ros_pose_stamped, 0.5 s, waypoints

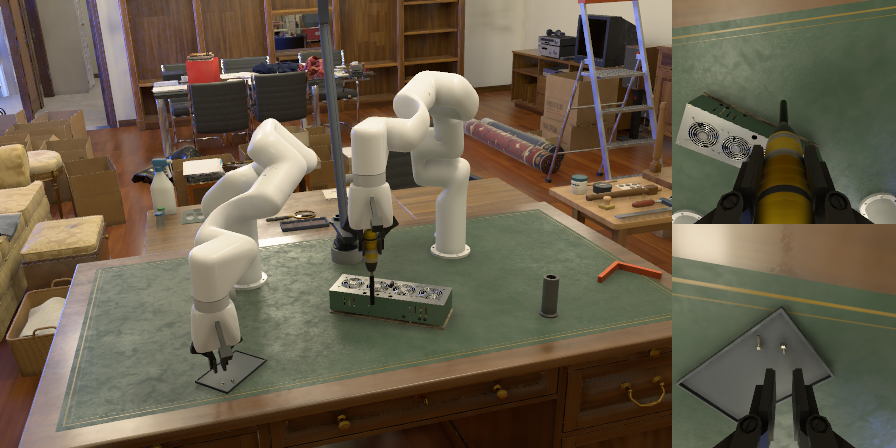R 572 -445 60, -10 -2 -100, 16 -99 0, 13. L 502 -61 260, 1 -1 -100, -12 -99 1, 32. Camera 1867 -446 856, -91 20 -36, 24 97 -5
right_pose: {position: {x: 0.5715, y: -0.4451, z: 0.0600}, orientation: {x: 0.995, y: 0.081, z: -0.049, w: 0.004}}
right_gripper: {position: 0.0134}
left_pose: {position: {x: 0.5024, y: -0.0613, z: 0.2603}, orientation: {x: 0.998, y: -0.060, z: 0.004, w: 0.003}}
left_gripper: {position: 0.0322}

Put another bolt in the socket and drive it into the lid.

right_pose: {position: {x: 0.5697, y: -0.4451, z: 0.0263}, orientation: {x: 0.991, y: 0.124, z: -0.049, w: 0.006}}
right_gripper: {position: 0.0086}
left_pose: {position: {x: 0.5023, y: -0.0612, z: 0.2612}, orientation: {x: 0.998, y: -0.060, z: 0.004, w: 0.003}}
left_gripper: {position: 0.0000}
